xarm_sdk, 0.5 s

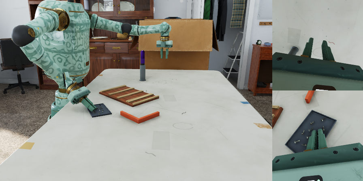R 319 -445 18, 76 -23 -61, -29 -96 0, 6. L 650 298 152, 0 0 -100, 97 -26 0, 26. Base. Camera 682 -1514 458, -13 94 -30, 99 13 -1
right.set_servo_cartesian([318.8, -445.3, 18.2, 179.7, -52.3, -16.7])
right.set_gripper_position(47)
left.set_servo_cartesian([650.2, 298.0, 152.1, 179.8, -0.1, 75.0])
left.set_gripper_position(201)
base.move(0.0, 0.0, 0.0)

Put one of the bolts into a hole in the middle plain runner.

right.set_servo_cartesian([321.8, -426.7, 54.2, 179.4, -46.8, -13.2])
right.set_gripper_position(0)
left.set_servo_cartesian([650.4, 297.9, 151.9, 179.8, -0.1, 75.0])
base.move(0.0, 0.2, 0.0)
